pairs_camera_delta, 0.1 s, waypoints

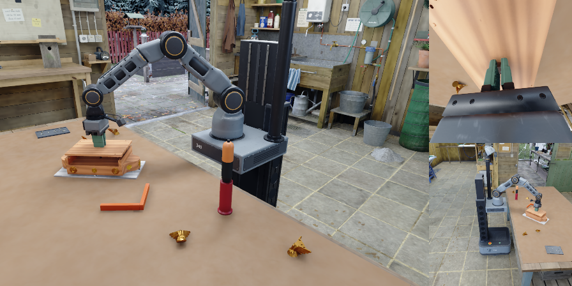R -443 1 1101, -3 92 39, -1 39 -92, 7. Base. Camera 549, 3 -92 -39

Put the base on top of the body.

position x=-2 y=+6 z=-2 rotation rx=+0.3 ry=+0.5 rz=+0.2 grip=-7 | base forward=+0 left=+0 turn_left=+0.0
